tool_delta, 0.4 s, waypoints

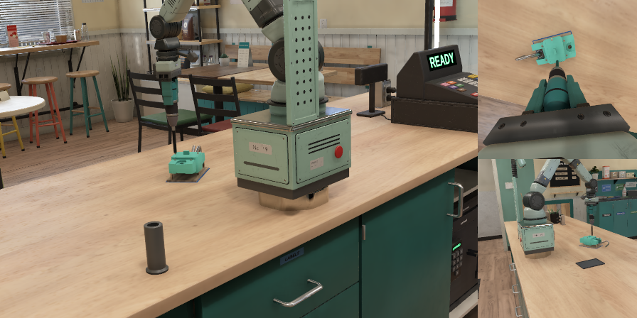R -226 307 1911, -1 100 1, -24 1 -97, 37. Camera 552, -1 26 97, 100 5 0

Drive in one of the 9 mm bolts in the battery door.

R502499501500500500490
